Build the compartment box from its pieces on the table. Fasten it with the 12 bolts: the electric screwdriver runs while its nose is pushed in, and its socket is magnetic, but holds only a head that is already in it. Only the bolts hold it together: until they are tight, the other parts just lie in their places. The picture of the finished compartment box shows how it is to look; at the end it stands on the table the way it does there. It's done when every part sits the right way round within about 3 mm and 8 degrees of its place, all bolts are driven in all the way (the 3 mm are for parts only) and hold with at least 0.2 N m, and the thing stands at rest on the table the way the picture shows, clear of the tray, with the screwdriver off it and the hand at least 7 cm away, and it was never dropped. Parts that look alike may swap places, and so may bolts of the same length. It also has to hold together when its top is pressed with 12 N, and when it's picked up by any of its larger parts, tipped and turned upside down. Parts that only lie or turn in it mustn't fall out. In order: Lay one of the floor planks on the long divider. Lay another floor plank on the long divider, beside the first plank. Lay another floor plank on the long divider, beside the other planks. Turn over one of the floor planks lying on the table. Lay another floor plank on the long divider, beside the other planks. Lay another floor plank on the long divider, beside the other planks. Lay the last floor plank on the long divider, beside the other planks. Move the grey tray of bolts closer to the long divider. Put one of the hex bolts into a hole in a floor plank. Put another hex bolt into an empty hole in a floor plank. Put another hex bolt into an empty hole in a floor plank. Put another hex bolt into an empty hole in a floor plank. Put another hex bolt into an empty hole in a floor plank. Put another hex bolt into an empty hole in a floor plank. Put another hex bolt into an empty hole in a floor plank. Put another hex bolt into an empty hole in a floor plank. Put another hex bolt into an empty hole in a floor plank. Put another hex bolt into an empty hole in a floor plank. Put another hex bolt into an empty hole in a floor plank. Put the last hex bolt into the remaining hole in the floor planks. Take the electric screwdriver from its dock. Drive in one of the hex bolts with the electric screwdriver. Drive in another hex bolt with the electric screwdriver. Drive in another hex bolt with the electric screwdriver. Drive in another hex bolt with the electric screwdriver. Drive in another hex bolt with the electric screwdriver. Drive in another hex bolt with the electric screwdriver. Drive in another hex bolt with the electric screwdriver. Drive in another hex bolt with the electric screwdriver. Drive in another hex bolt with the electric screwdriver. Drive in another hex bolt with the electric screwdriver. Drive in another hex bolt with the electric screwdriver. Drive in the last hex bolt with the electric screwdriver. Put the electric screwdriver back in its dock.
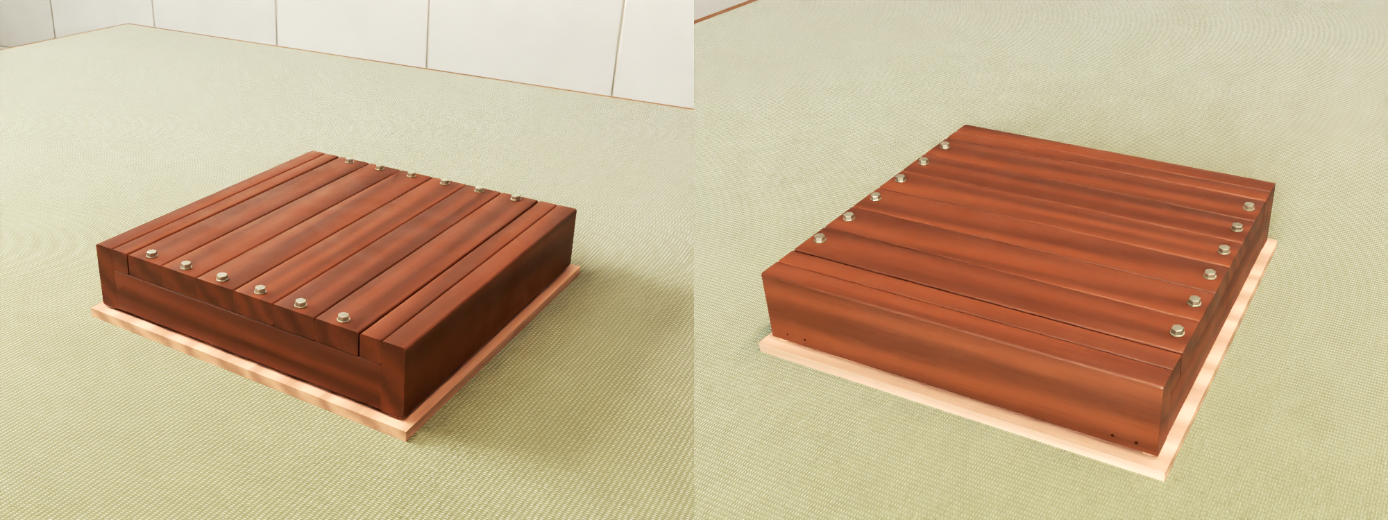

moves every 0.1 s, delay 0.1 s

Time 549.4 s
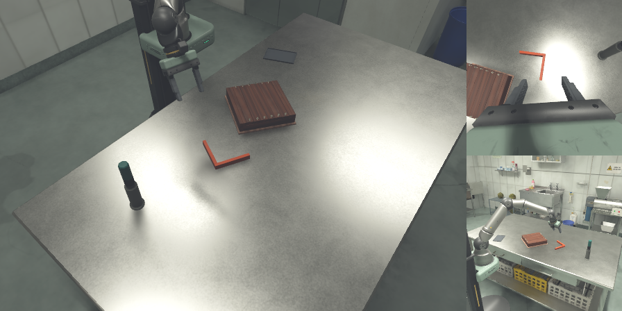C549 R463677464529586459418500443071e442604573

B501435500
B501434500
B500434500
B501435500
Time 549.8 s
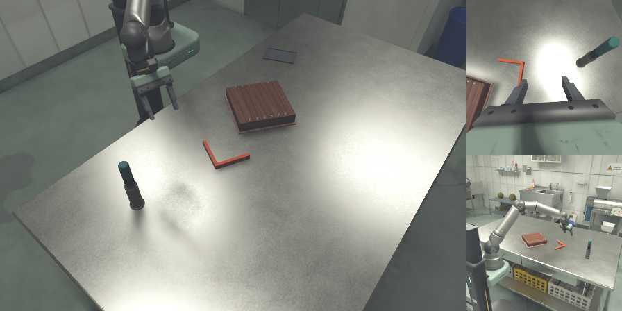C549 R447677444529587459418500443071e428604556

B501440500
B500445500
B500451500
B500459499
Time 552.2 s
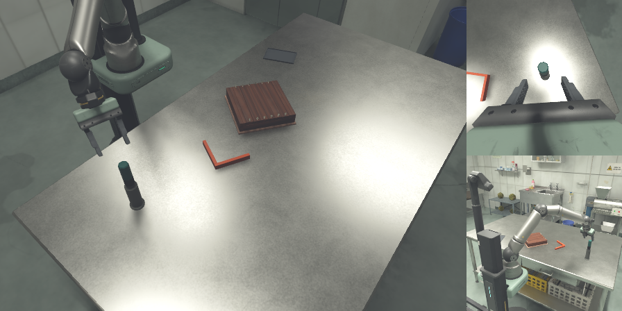C549 R419679410529587459419500442065e400605521

R508525488500496500500
R509526488500496500500
R508524489500497500500
R507520491
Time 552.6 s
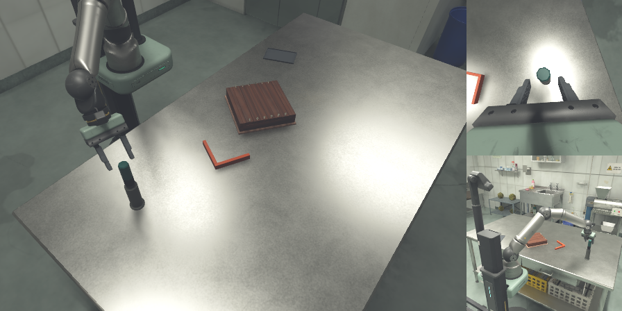C549 R423690405531587462422500437057e401612514

R507518492
R507518492
R507517492
R505515493
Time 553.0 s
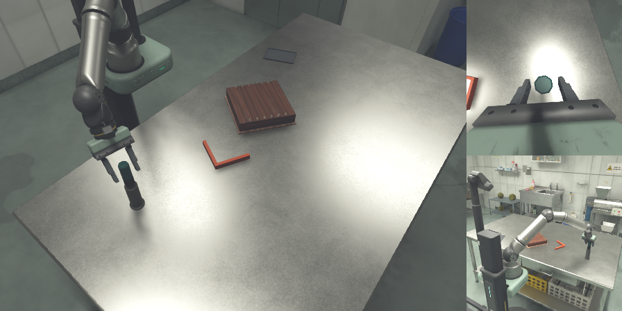C549 R426697402532587462422500437057e402616511

R503508496
hold
hold
R500500500500500500460
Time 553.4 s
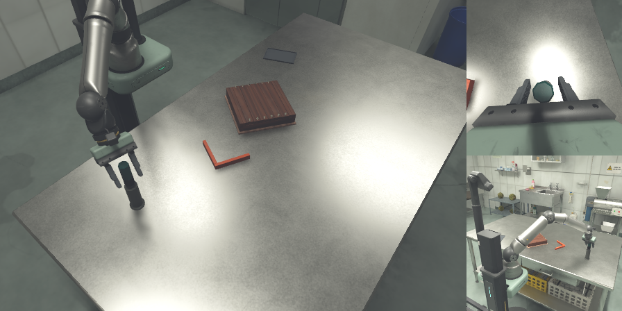C549 R427700400532587461422500437057e403619508

R500500500500500500460
R500500500500500500460
R500500500500500500471
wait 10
R500494500
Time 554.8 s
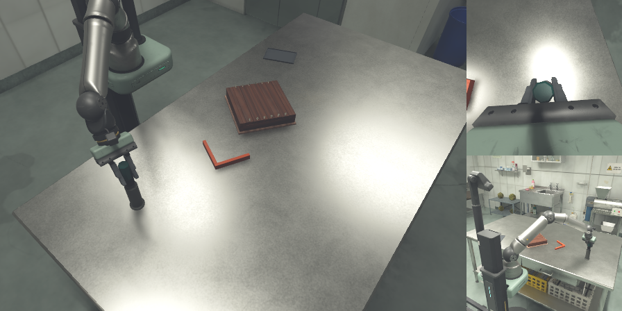C549 R427700400532587461422500437029e403618508

R500484501
R500474501
R500469500
R499464500
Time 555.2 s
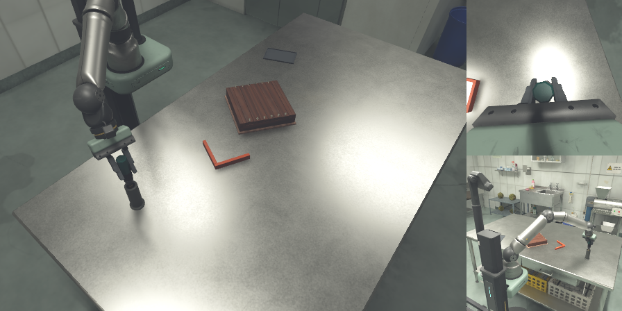C549 R427691401532587461422500437029e403616511

R500457500
R500461500
R501471500
R503479503
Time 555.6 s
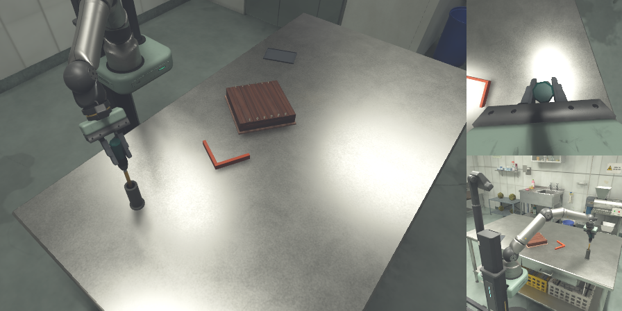C549 R427675400531587461422500437029e402613513

R508484507
R518491517
R528498527
R536501534500501500500e517482528
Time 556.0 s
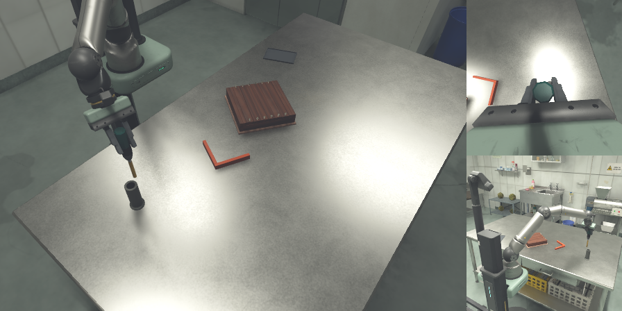C549 R434671408532587461422500437029e405608520

R537502535
R537502534500501500500
R537503533
R538503534
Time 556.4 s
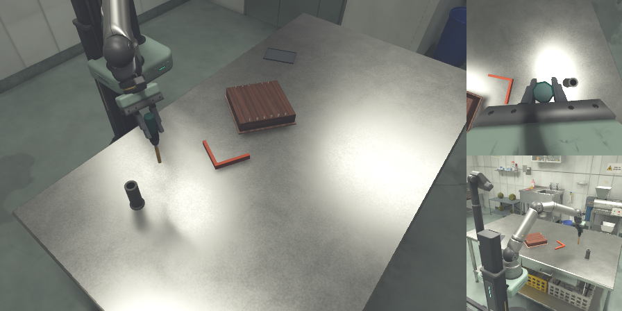C549 R449672421531586460421500438029e410603529

R538503534
R537503534500501500500
R538502535
R538502536501501500500
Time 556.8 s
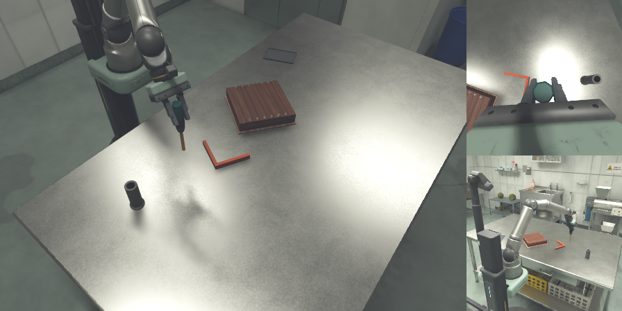C549 R466673436531586460421500439029e415599539

R537502535
R537503534
R538502534500501500500e516500521
R539502534
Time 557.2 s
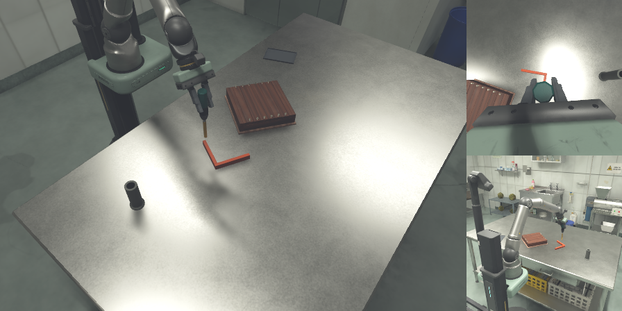C549 R485675453530586460420500440029e422597551

R538502535
R537502534500501500500
R537502534
R537503534
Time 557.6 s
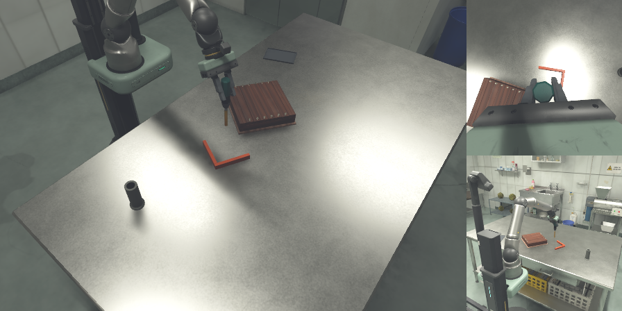C549 R499676466530587459419500441029e427598557

R537502534500501500500
R535505532
R531508529
R520512519
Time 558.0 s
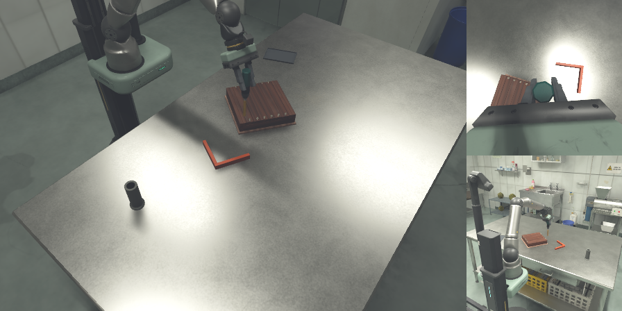C549 R515678481529587459419500442029e435601564

R509516509
R502513502
hold
hold
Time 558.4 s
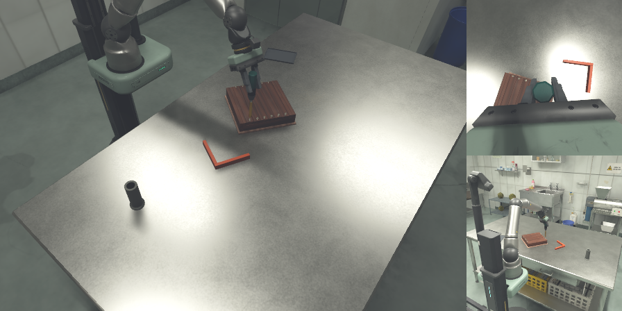C549 R519683484529586459419500442029e439603566

hold
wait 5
R499502501
R499506502
R500508503
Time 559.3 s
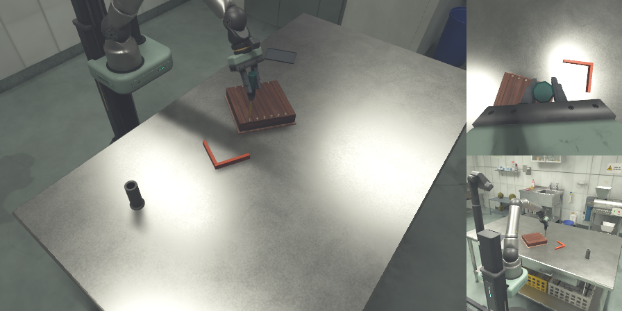C549 R519685485529586459419500442029e439603566

R500508502
R500508500
R500507499
R500507500
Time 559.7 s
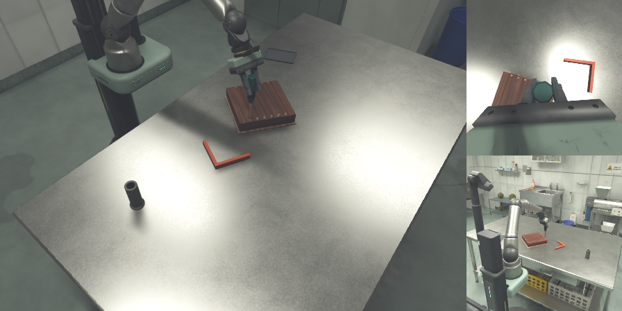C549 R519687485529586459419500442029e439604566

hold
hold
hold
hold
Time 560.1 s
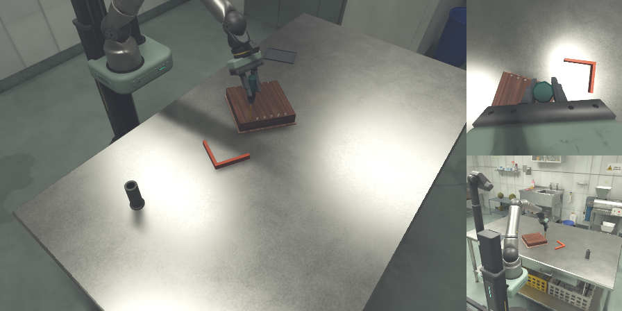C549 R519688485530586459419500442029e440604566

hold
R499504501
R499505501
hold
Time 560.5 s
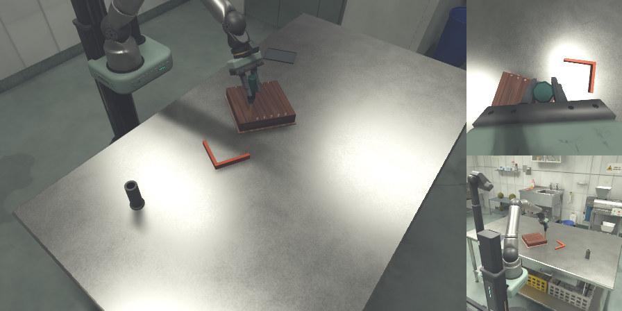C549 R519688485530586459419500442029e439604566

hold
hold
hold
R500505500
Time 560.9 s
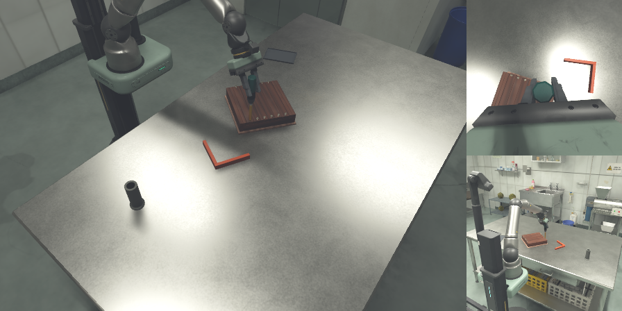C549 R519688485530586459419500442029e439604566

hold
hold
hold
hold
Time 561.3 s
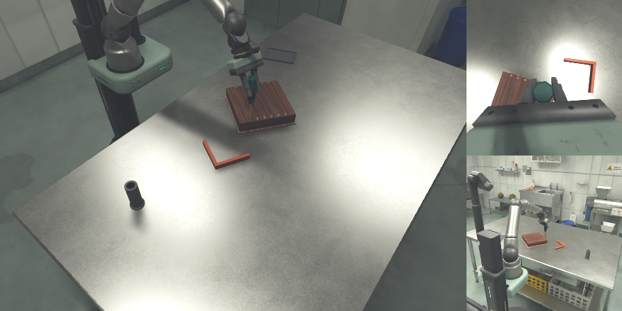C549 R519688485530586459419500442029e440604566

R499505501
hold
hold
hold
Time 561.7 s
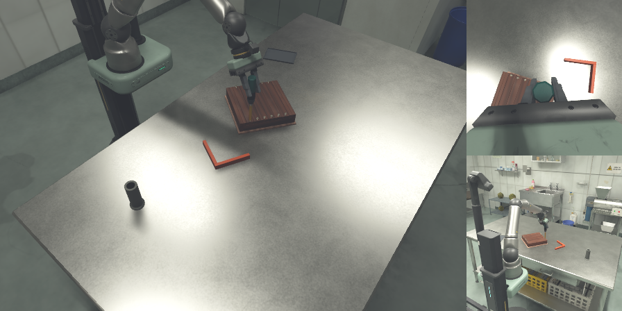C549 R519688485530586459419500442029e440604566

hold
R500505500
hold
hold
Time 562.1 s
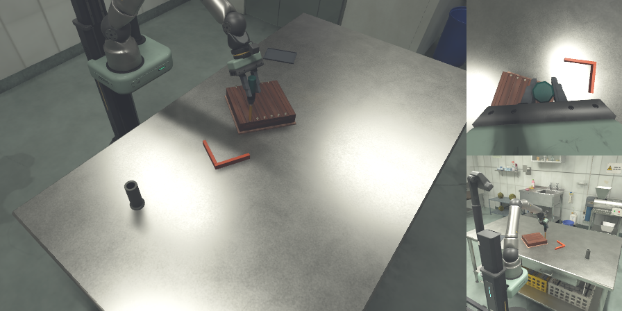C549 R519688485530586459419500442029e440604566

hold
hold
hold
hold
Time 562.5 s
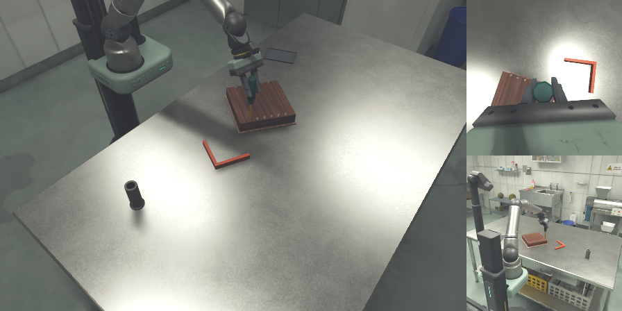C549 R519688485530586459419500442029e440604566

hold
hold
hold
R499505501
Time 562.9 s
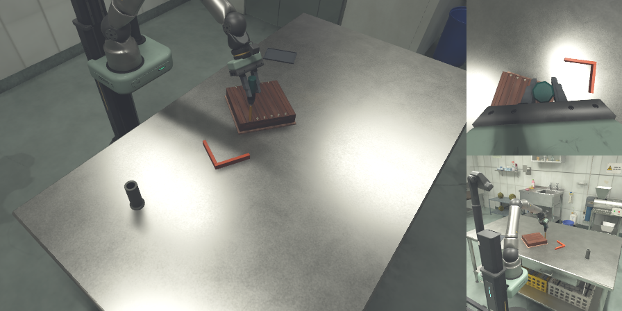C549 R519688485530586459419500442029e440604566

hold
hold
hold
hold
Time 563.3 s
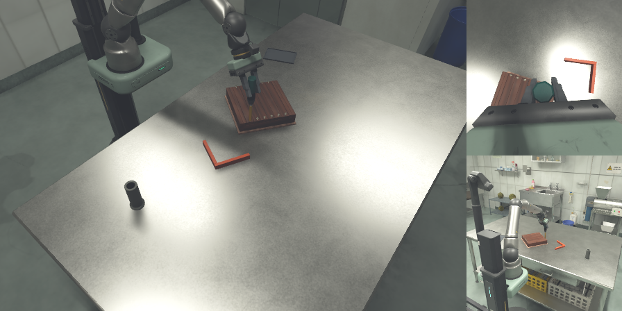C549 R519689485530586459419500442029e440604566

hold
hold
R500505500
hold
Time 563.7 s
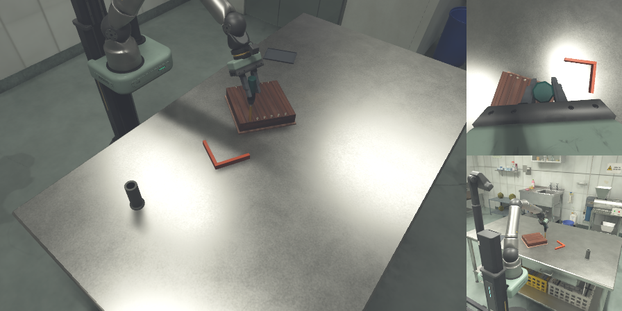C549 R519689485530586459419500442029e440604566

hold
hold
R499505501
hold
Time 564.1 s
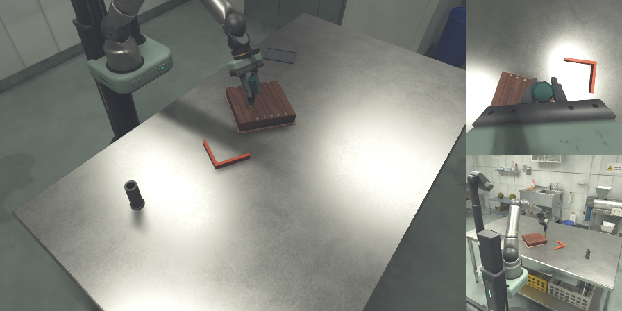C549 R519689485530586459419500442029e440604566

hold
hold
hold
R499505500
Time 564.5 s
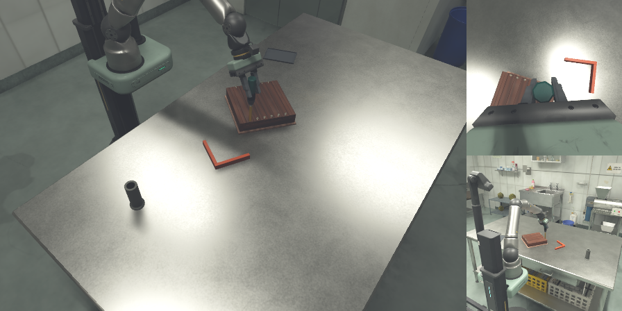C549 R519689485530586459419500442029e440604566

hold
hold
R500505501
hold
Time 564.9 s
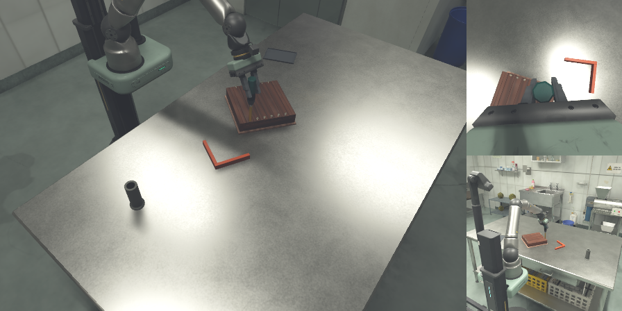C549 R519689485530586459419500442029e440604566

hold
R499505500
hold
hold
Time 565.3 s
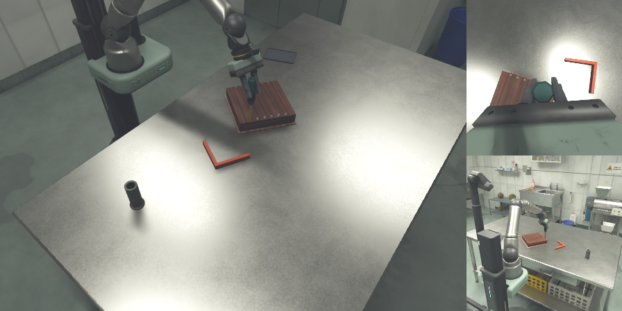C549 R519689485530586459419500441029e440604565

R499505501
hold
hold
hold
hold
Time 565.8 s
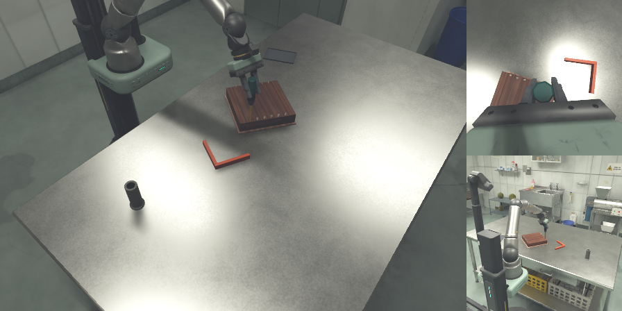C549 R519689485530586459419500442029e440604566

hold
hold
R499506501
hold
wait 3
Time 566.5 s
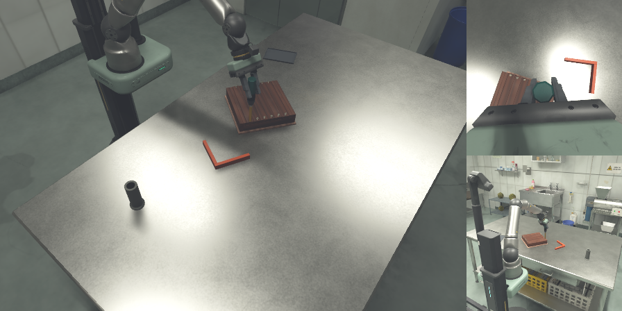C549 R519690485530586459419500442029e440604566

Re490496480
R501505502500501503500
R506503504497500507500
R512504508493500512500
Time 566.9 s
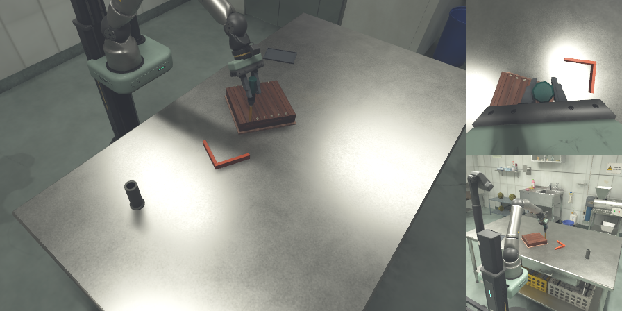C549 R520689485528586457418498442029e438603562

R515505510491500514500
R515507511490500514500
R515508511490500514500
R512505509492500512500
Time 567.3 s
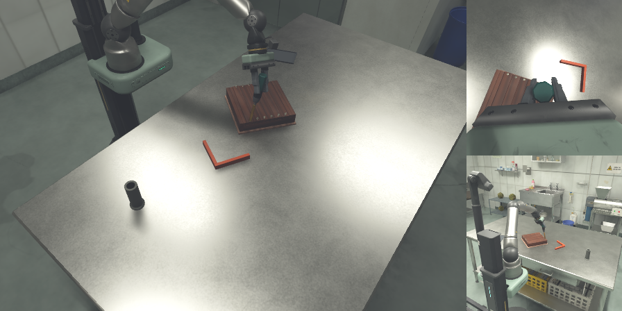C549 R527690490510583444422472445029e449611570

R506497505
R500490500501500499500
R498486496505500494500
R496490493508500489500
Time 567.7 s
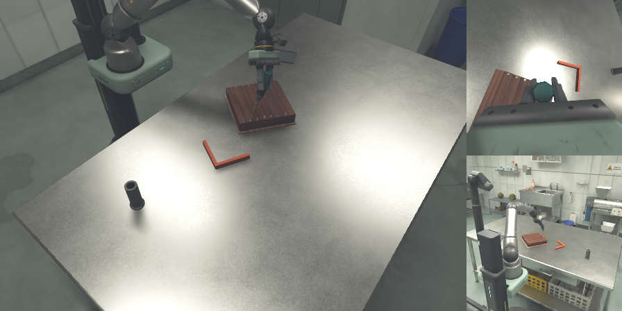C549 R529688491506582443423468445029e452614572

R495491491511500485500
R494491491512500484500
R495493491511500487500
R497496494508500491500
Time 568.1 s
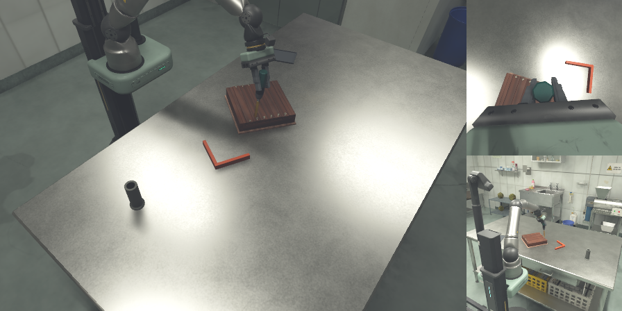C549 R527685488523586455419492442029e444608565

R498498497504500495500
R499499500
hold
hold
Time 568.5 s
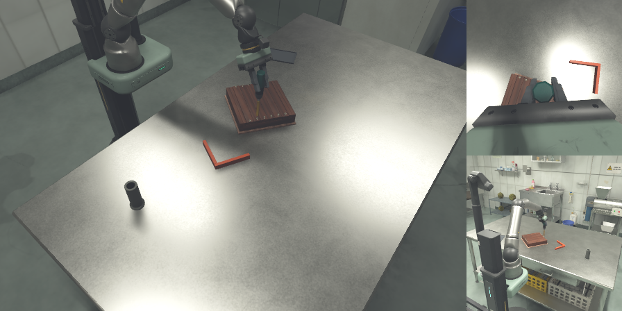C549 R526684487529587460418500442029e440605561

hold
hold
hold
hold
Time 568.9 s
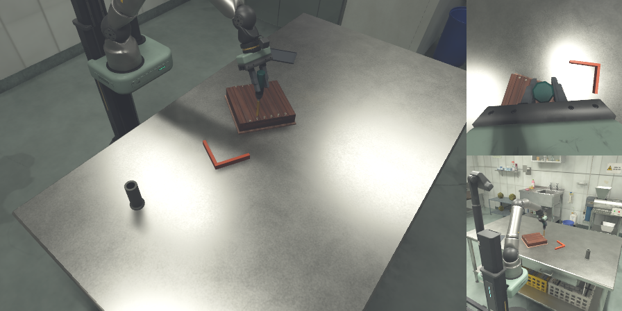C549 R526684487529587460418500442029e440605561

R500501499
R500504499
R500506499
R499507500
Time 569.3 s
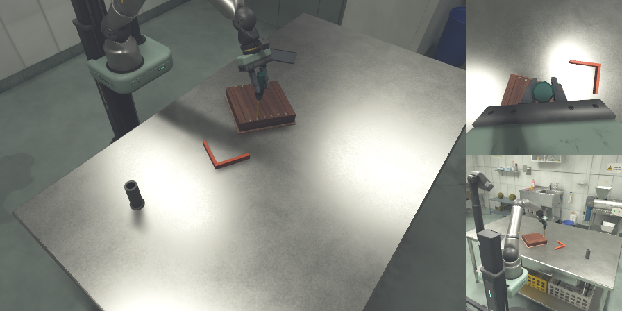C549 R526685486529587460418500442029e440605561

R499507500
R499507500
R500506500
hold
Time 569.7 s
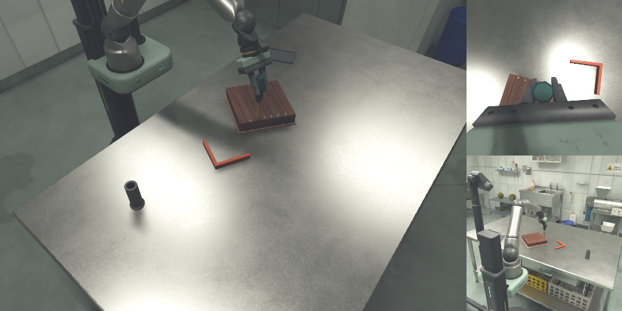C549 R526688486529587460418501442029e441606561

hold
hold
hold
hold
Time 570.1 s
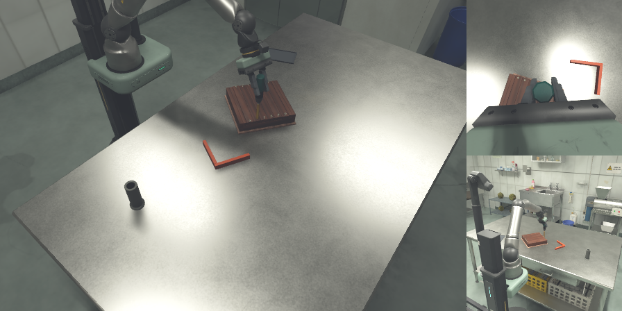C549 R526688486529587460418500442029e441606561

hold
R500505500
hold
hold
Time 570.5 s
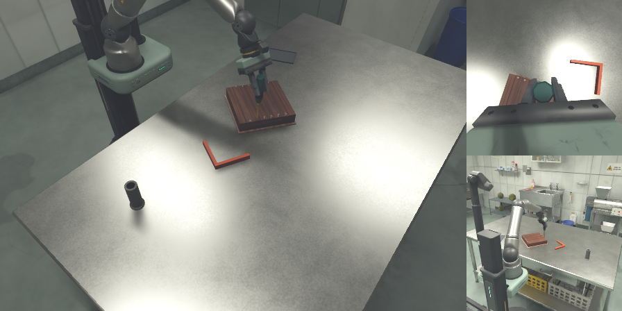C549 R526688486529587460418500442029e441606561

R500505500
hold
hold
R500505500
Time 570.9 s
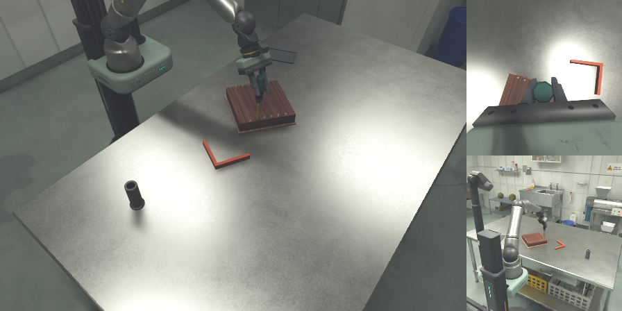C549 R526688486529587460418500442029e441606561

hold
hold
R500505500
hold
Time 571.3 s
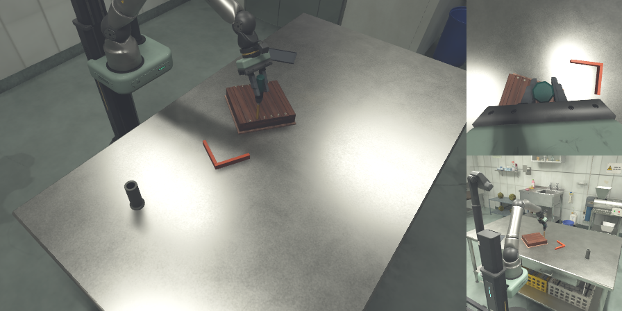C549 R526688486529587460418500442029e441606561

R500506500
hold
hold
hold
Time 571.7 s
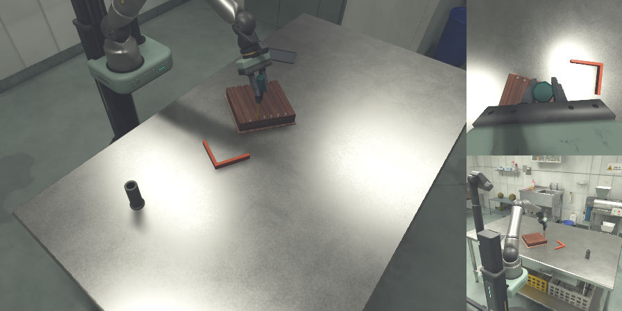C549 R526689486529587460418500442029e441606561

hold
hold
hold
hold
